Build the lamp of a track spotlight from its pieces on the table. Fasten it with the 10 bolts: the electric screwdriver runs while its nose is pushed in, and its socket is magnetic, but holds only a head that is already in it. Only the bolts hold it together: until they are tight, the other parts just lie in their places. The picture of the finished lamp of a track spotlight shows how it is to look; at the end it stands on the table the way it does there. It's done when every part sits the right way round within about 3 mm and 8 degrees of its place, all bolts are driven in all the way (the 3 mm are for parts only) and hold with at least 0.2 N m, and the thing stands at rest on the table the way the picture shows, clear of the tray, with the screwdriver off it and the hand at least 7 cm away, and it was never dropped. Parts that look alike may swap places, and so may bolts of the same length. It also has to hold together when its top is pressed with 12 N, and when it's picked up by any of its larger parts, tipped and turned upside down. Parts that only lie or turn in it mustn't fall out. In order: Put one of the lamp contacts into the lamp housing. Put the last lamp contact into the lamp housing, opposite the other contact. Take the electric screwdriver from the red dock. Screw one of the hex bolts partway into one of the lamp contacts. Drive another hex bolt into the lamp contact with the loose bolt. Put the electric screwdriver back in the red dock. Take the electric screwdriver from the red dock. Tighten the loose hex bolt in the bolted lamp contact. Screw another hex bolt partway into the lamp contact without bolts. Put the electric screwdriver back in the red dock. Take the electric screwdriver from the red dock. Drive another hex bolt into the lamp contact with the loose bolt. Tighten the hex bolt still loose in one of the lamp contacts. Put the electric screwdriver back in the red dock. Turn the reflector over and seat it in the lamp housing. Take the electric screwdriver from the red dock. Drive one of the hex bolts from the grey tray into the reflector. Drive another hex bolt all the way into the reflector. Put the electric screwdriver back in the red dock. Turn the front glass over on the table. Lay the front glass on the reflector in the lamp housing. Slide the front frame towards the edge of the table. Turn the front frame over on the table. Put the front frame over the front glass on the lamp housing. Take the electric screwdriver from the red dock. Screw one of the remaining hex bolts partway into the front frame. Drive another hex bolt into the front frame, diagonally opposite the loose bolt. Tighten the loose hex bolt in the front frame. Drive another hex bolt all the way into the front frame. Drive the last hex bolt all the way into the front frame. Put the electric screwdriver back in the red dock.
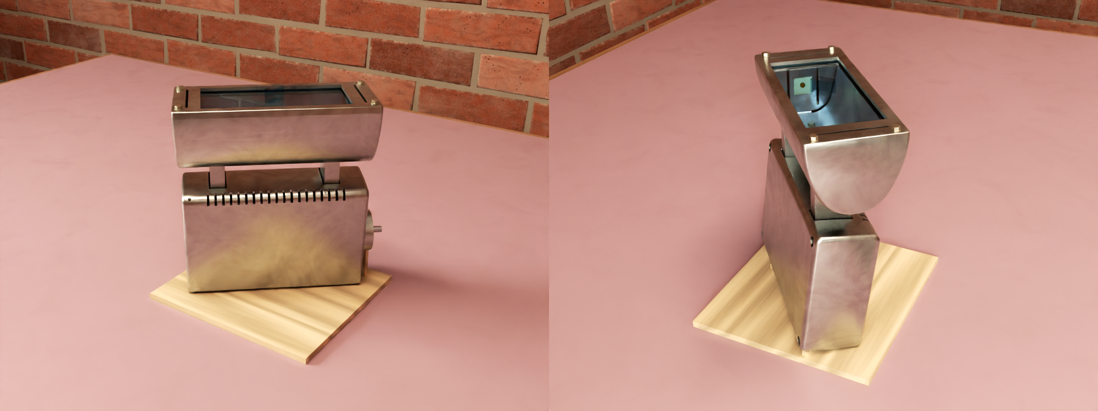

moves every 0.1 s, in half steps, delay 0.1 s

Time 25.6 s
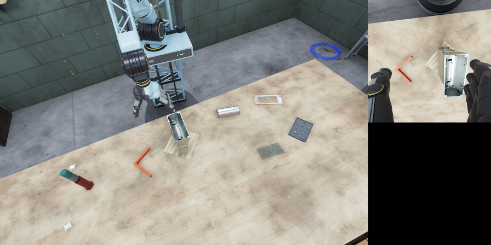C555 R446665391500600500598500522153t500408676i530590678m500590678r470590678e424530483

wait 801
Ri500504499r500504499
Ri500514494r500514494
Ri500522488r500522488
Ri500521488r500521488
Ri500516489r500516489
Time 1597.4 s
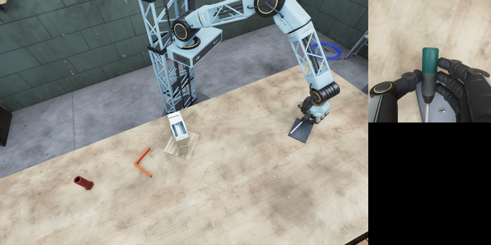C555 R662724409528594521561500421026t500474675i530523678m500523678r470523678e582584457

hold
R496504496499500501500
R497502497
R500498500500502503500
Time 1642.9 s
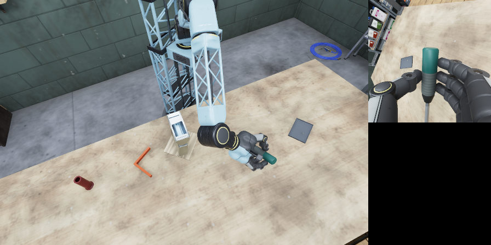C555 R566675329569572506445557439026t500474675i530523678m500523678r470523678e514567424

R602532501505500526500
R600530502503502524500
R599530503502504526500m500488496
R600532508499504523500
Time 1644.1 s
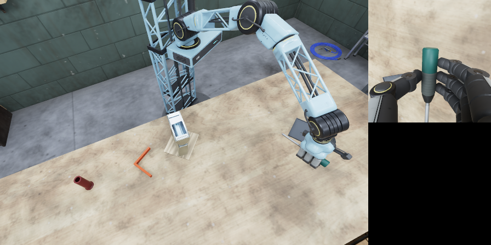C555 R631698335528596498421522443026t500474675i530523678m500523677r470522678e568592437

R598532532484504509500
R595530532483504508500
R595532534483504505500
R591532536481502504500
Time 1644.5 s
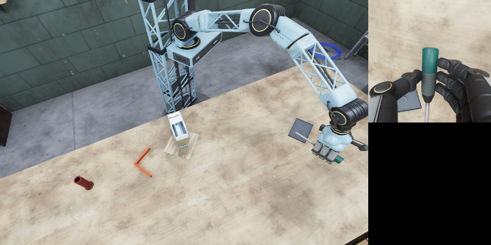C555 R652705342521597486418510444026t500474675i530523678m500523677r470522678e582602446

R582532535483502502500e556540552
R568534535486502502500
R556536530489502500500
R539536524490502498500
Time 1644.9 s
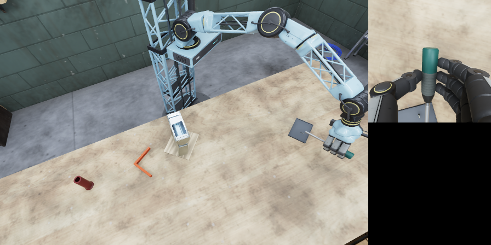C555 R669713349519595475417502444026t500474675i530523678m500523677r470522678e592610455

R523534519
R512526513497500500500
R503520509497500500500t500523491
R498516507
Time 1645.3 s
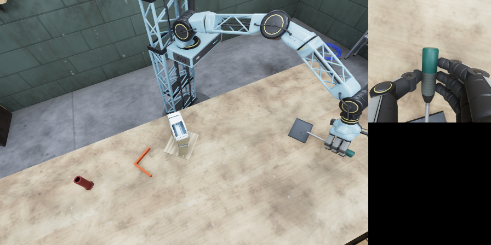C555 R674720352519594471417500445026t500474675i530523678m500523677r470522678e595614458

R498508504
hold
Ri500487495
R499498501
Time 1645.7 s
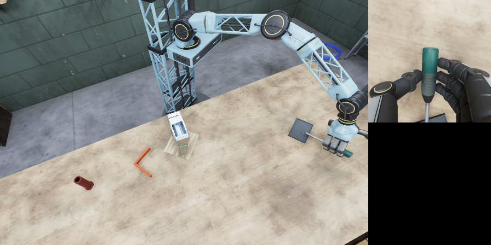C555 R674722353519594470417500445026t500474675i530523678m500523677r470522678e595614459

hold
R500498500
hold
hold
hold
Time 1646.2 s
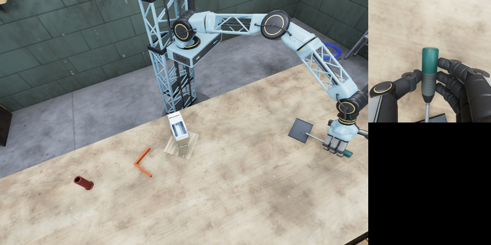C555 R674722353519594470417500445026t500474675i530523678m500523677r470522678e595614459

hold
hold
hold
hold
hold
hold
hold
Ri500488496
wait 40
R497498503500502500500
R493500504501504501500
R488500508503506500500
R483504508503508500500
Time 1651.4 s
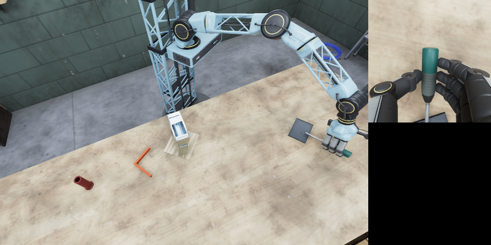C555 R673722354518594471415500447026t500474675i530523678m500523677r470522678e595613460

R484506507501506501500
R488508505
R493508501
R492502497
